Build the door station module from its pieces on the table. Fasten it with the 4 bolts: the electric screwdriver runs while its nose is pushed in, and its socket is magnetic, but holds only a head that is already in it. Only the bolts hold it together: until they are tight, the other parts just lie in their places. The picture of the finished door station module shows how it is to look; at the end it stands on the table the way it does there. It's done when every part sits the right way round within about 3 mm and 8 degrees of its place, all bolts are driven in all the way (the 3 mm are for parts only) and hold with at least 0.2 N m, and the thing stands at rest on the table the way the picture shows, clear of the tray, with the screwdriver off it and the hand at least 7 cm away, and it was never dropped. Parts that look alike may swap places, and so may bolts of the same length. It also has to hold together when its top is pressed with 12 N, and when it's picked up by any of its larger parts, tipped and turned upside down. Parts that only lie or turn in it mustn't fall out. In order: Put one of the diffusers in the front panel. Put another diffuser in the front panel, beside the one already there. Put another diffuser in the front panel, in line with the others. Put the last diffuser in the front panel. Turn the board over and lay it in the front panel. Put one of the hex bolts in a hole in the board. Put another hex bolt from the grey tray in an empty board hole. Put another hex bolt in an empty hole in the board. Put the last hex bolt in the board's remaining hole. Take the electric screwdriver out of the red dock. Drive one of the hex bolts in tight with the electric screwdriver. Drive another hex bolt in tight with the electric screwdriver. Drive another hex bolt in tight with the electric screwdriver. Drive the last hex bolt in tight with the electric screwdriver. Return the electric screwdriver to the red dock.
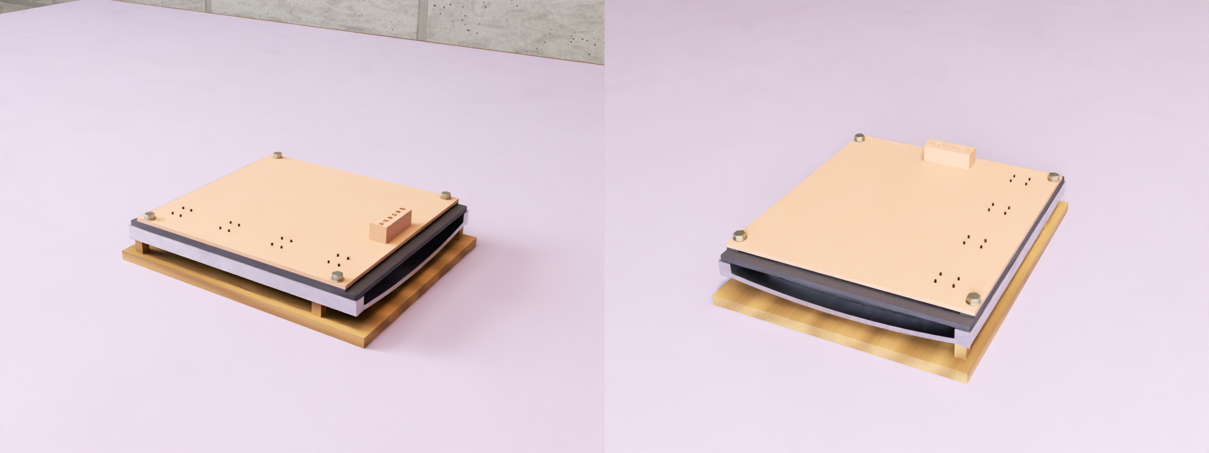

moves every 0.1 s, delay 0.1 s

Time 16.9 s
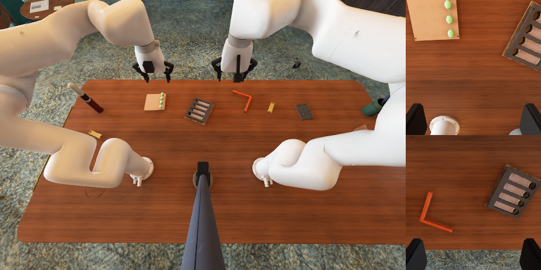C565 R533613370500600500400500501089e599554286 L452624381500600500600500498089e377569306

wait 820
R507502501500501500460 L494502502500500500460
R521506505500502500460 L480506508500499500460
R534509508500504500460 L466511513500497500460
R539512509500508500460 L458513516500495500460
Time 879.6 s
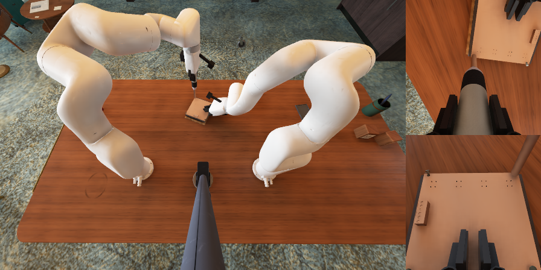C565 R509682382430564532541500591010e575558317 L491642406499600500472499404031e436559318

hold
hold
hold
L499506499
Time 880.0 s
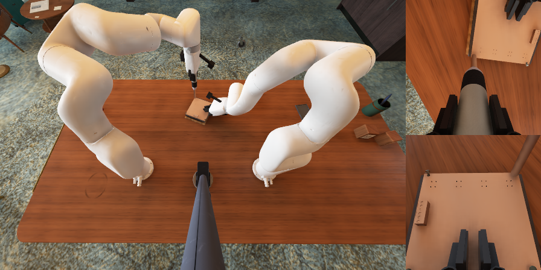C565 R509682382430564532541500591010e575558317 L491642406499600499472499404031e436559318

hold
hold
hold
L500506499
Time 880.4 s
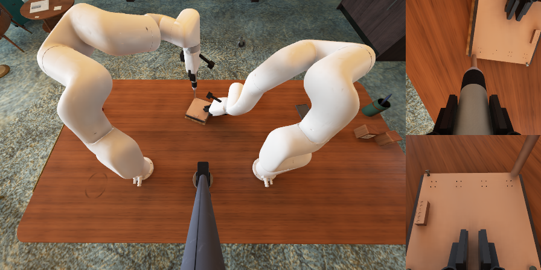C565 R509682382430564532541500591010e575558317 L491642406499600500472499404031e436559318

hold
hold
hold
L499506499
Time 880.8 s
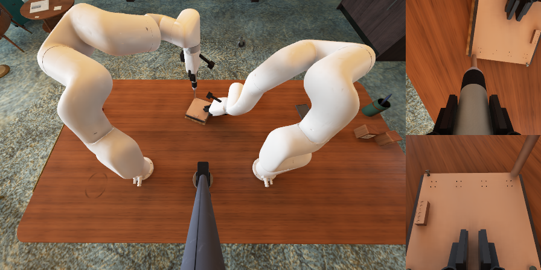C565 R509682382430564532541500591010e575558317 L491643406499600500473499404031e436559318

hold
hold
L500506499
hold
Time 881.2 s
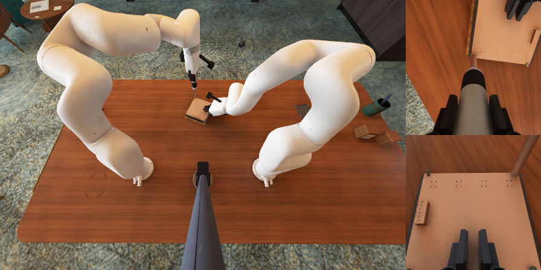C565 R509682382430564532541500591010e575558317 L491643406499600500472500404031e436559318

hold
hold
L500506499
hold
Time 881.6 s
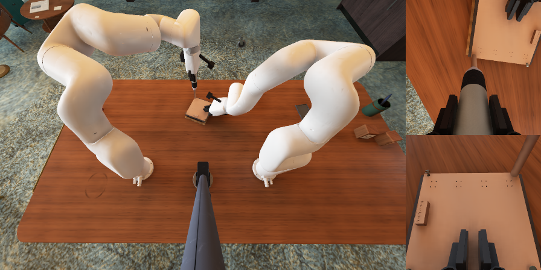C565 R509682382430564532541500591010e575558317 L491643406499600500473500404031e436559318

hold
hold
hold
hold
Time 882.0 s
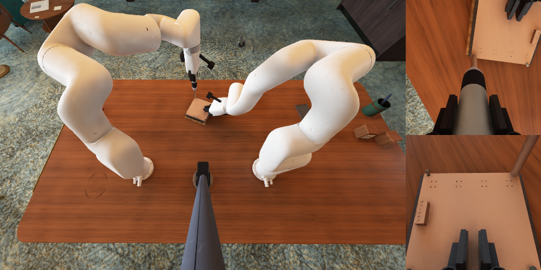C565 R509682382430564532541500591010e575558317 L491643406499600500473499404031e436559318

hold
hold
hold
hold
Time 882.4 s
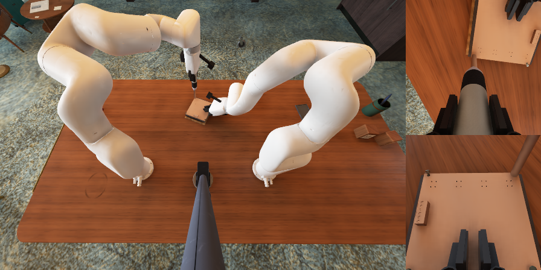C565 R509682382430564532541500591010e575558317 L491643406499600500473499404031e436559318

hold
hold
hold
hold
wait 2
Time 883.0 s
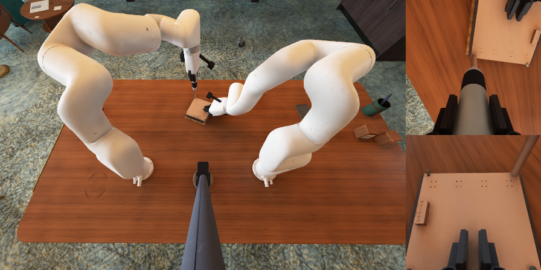C565 R509682382430564532541500591010e575558317 L491643406499600500473499404031e436559318

hold
hold
hold
hold
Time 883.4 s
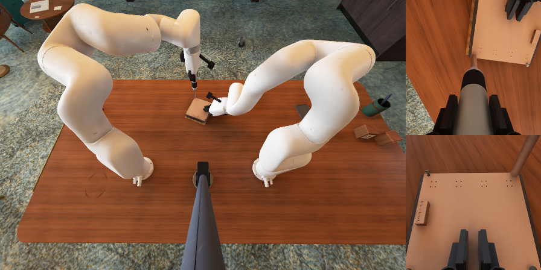C565 R509682382430564532541500591010e575558317 L491643406499600500473499404031e436559318

hold
hold
hold
hold
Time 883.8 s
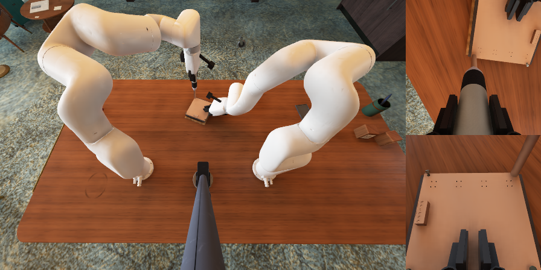C565 R509682382430564532541500591010e575558317 L491643406499600500473499404031e436559318

hold
hold
hold
hold
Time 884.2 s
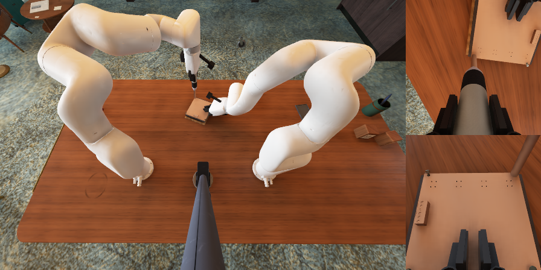C565 R509682382430564532541500591010e575558317 L491643406499600500473499404031e436559318

hold
hold
hold
hold
hold
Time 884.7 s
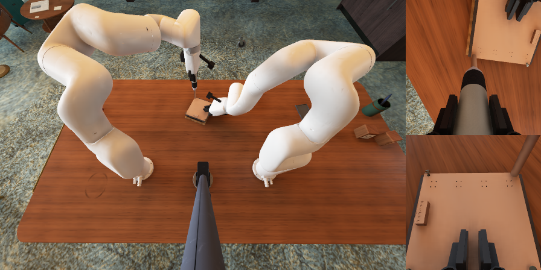C565 R509682382430564532541500591010e575558317 L491643406499600500473499404031e436559318

hold
hold
hold
hold
hold
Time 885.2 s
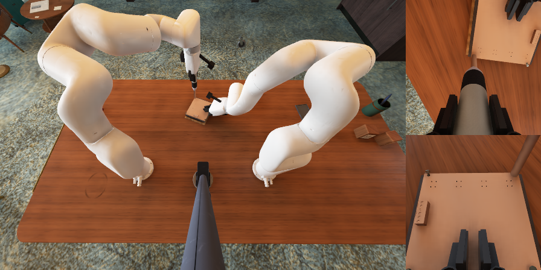C565 R509682382430564532541500591010e575558317 L491643406499600500473499404031e436559318

hold
hold
hold
hold
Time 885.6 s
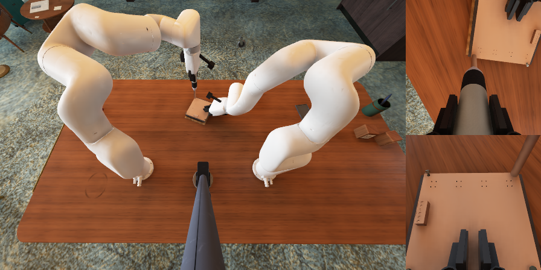C565 R509682382430564532541500591010e575558317 L491643406499600500473499404031e436559318

hold
hold
hold
hold
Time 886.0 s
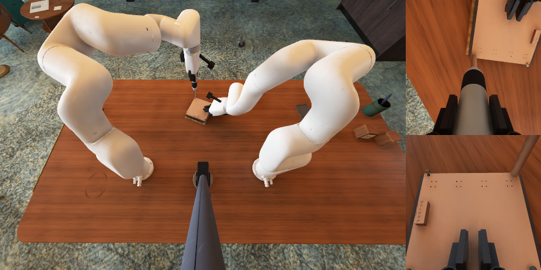C565 R509682382430564532541500591010e575558317 L491643406499600500473500404031e436559318

hold
hold
hold
hold
hold
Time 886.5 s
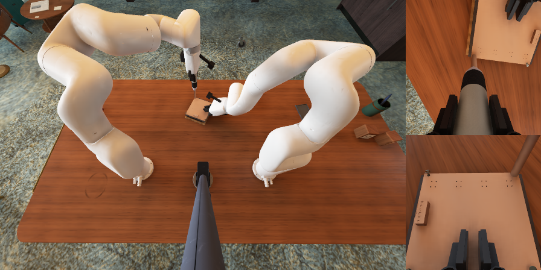C565 R509682382430564532541500591010e575558317 L491643406499600500473500404031e436559318

hold
hold
hold
hold
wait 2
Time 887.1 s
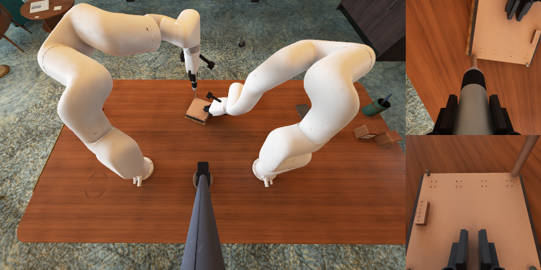C565 R509682382430564532541500591010e575558317 L491643406499600500473500404031e436559318

hold
hold
hold
hold
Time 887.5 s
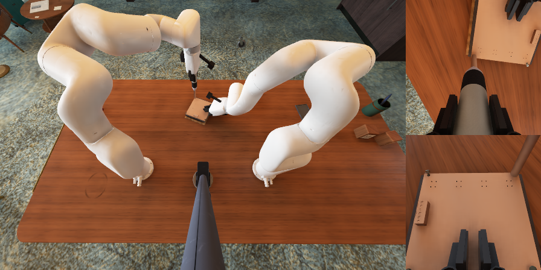C565 R509682382430564532541500591010e575558317 L491643406499600500473500404031e436559318

hold
hold
hold
hold
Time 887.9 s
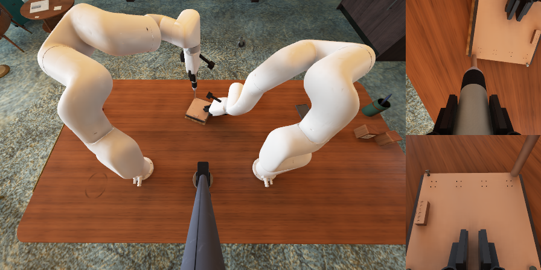C565 R509682382430564532541500591010e575558317 L491643406499600500473500404031e436559318

hold
hold
hold
hold
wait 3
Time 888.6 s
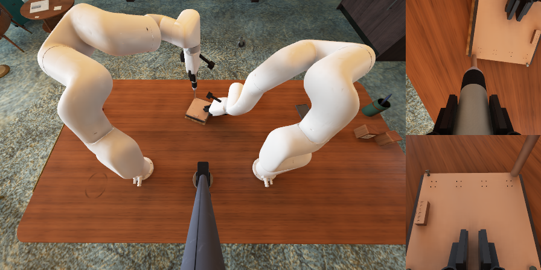C565 R509682382430564532541500591010e575558317 L491643406499600500473500404031e436559318

hold
hold
hold
hold
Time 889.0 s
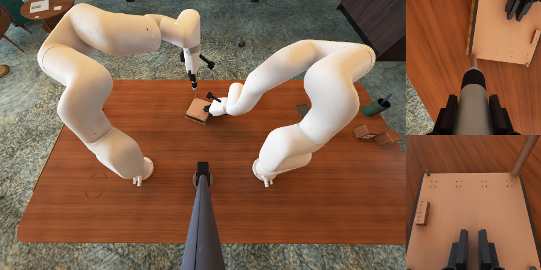C565 R509682382430564532541500591010e575558317 L491643406499600500473500404031e436559318

hold
hold
hold
hold
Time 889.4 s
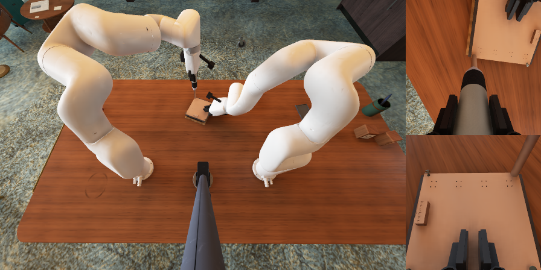C565 R509682382430564532541500591010e575558317 L491643406499600500472500404031e436559318

hold
hold
hold
hold
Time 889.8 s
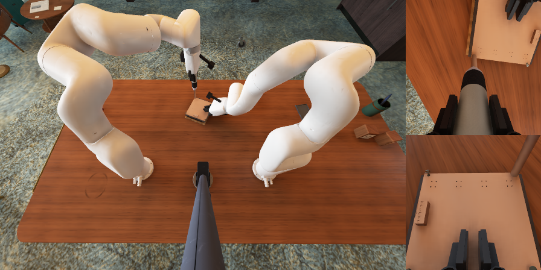C565 R509682382430564532541500591010e575558317 L491643406499600500472500404031e436559318

hold
L499506499
hold
hold
hold
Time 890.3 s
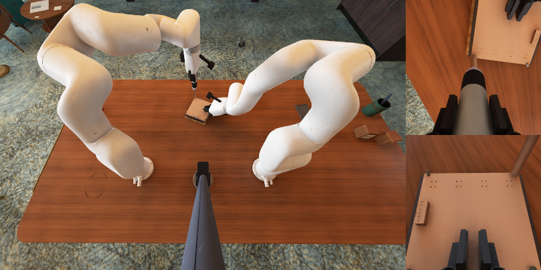C565 R509682382430564532541500591010e575558317 L491643406499600500472500404031e436559318

hold
hold
hold
hold
hold
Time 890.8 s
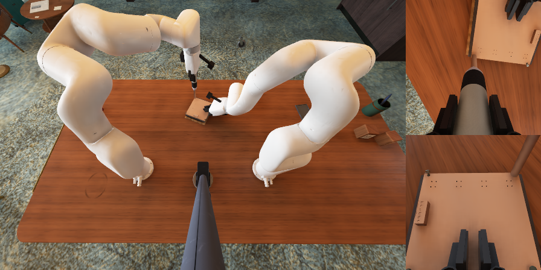C565 R509682382430564532541500591010e575558317 L491643406499600500472500404031e436559318

hold
hold
hold
hold
hold
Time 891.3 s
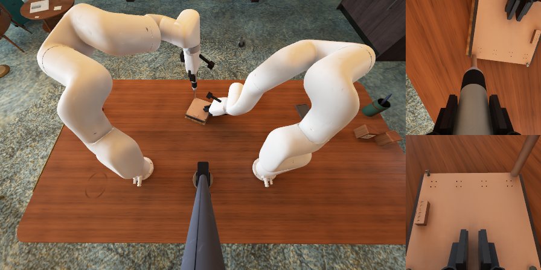C565 R509682382430564532541500591010e575558317 L491643406499600500472500404031e436559318

hold
hold
hold
hold
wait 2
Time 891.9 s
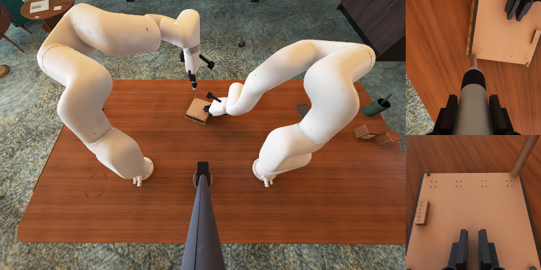C565 R509682382430564532541500591010e575558317 L491643406499600500472500404031e436559318

hold
hold
hold
hold
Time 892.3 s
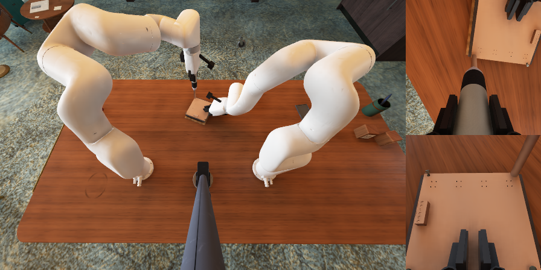C565 R509682382430564532541500591010e575558317 L491643406499600500472500404031e436559318

hold
hold
hold
hold
hold
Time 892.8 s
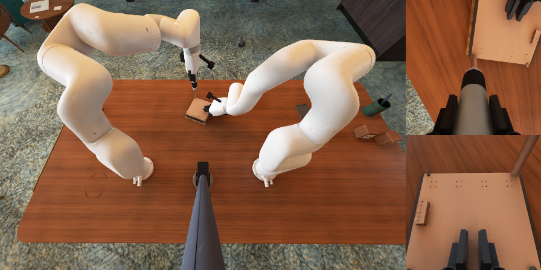C565 R509682382430564532541500591010e575558317 L491643406499600500472500404031e436559318

hold
hold
hold
hold
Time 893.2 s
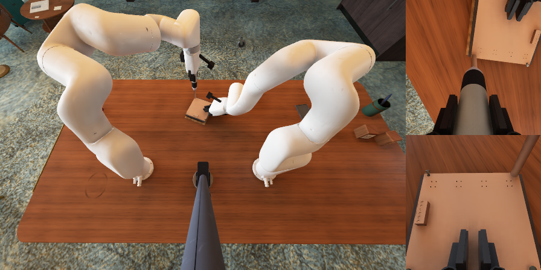C565 R509682382430564532541500591010e575558317 L491643406499600500472500404031e436559318

hold
hold
hold
hold
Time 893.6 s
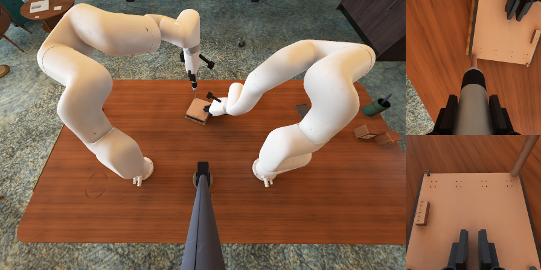C565 R509682382430564532541500591010e575558317 L491643406499600500472500404031e436559318

hold
hold
hold
hold
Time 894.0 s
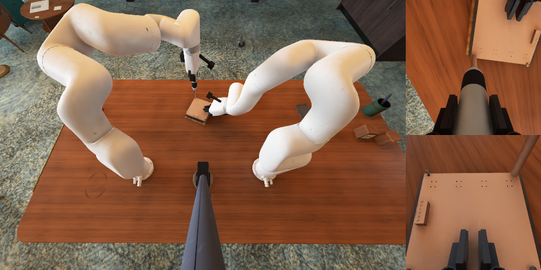C565 R509682382430564532541500591010e575558317 L491643406499600500472500404031e436559318

hold
hold
R501505498
R501506498
hold
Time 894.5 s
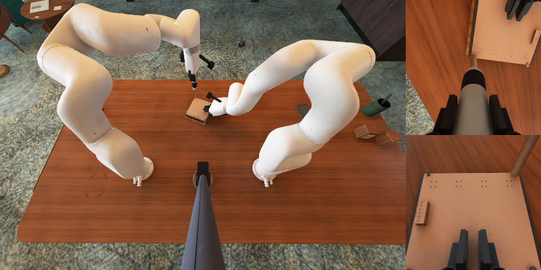C565 R509682382430564532541499591010e575558317 L491643406499600500472500404031e436559318

R501507498
hold
hold
hold
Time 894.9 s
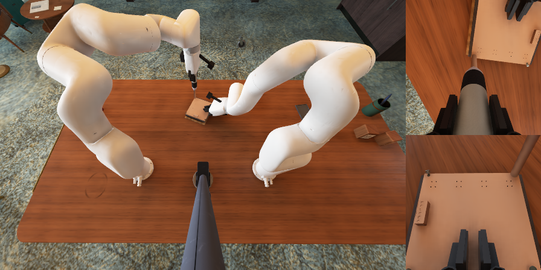C565 R509682382430563532541499591010e575558317 L491643406499600500472500404031e436559318

R501506498
hold
hold
hold
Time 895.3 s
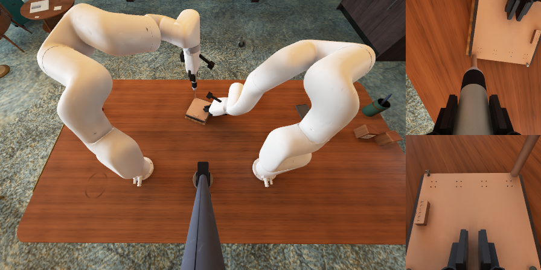C565 R509682382430563532541500591010e575558317 L491643406499600500472500404031e436559318

hold
hold
hold
hold
hold
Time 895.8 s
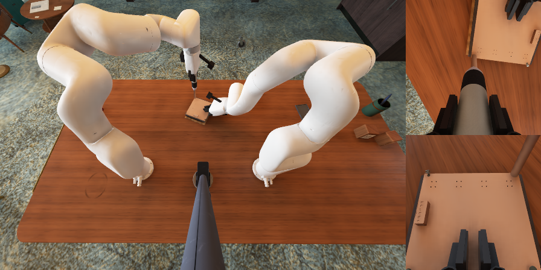C565 R509682382430563532541500591010e575558317 L491643406499600500472500404031e436559318

hold
hold
hold
hold
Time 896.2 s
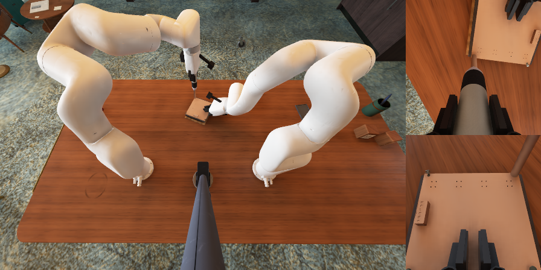C565 R509682382430563532541500591010e575558317 L491643406499600500472500404031e436559318

hold
hold
hold
hold
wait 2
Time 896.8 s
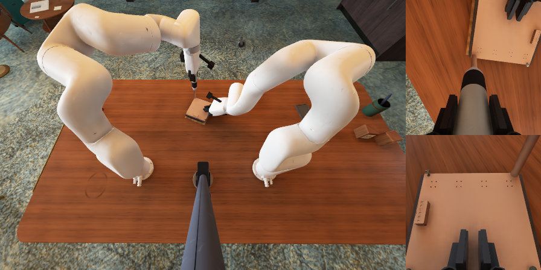C565 R509682382430563532541500591010e575558317 L491643406499600500472500404031e436559318

hold
hold
hold
hold
hold
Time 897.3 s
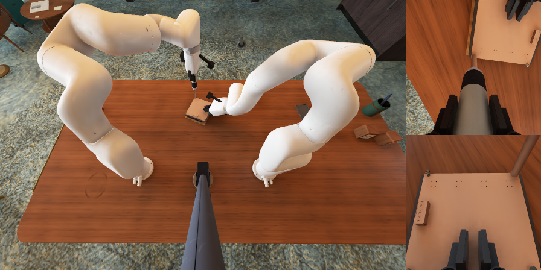C565 R509682382430563532541500591010e575558317 L491643406499600500472500404031e436559318

hold
hold
hold
hold
hold
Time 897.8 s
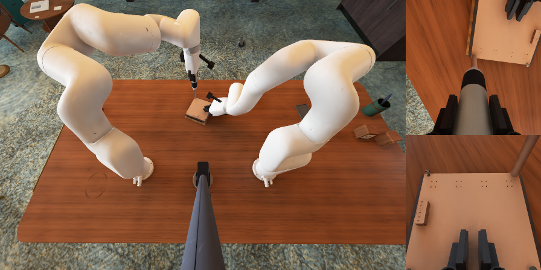C565 R509682382430563532541500591010e575558317 L491643406499600500472500404031e436559318

hold
hold
hold
hold
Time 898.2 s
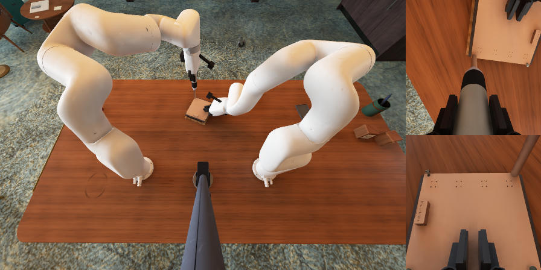C565 R509682382430563532541500591010e575558317 L491643406499600500472500404031e436559318

hold
hold
hold
hold
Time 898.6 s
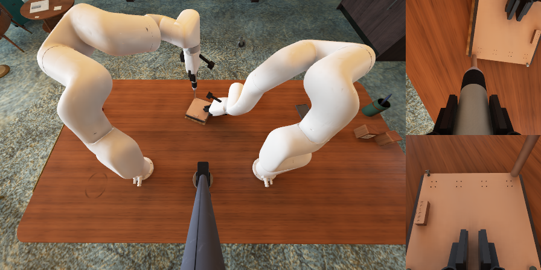C565 R509682382430563532541500591010e575558317 L491643406499600500472500404031e436559318

hold
hold
hold
hold
hold
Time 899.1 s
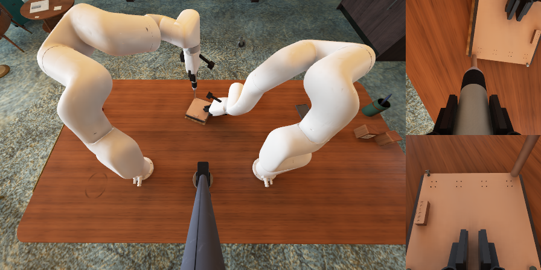C565 R509682382430563532541500591010e575558317 L491643406499600500472500404031e436559318

hold
hold
hold
hold
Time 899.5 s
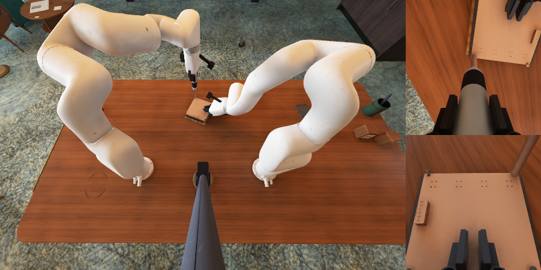C565 R509682382430563532541500591010e575558317 L491643406499600500472500404031e436559318

hold
hold
hold
hold
hold
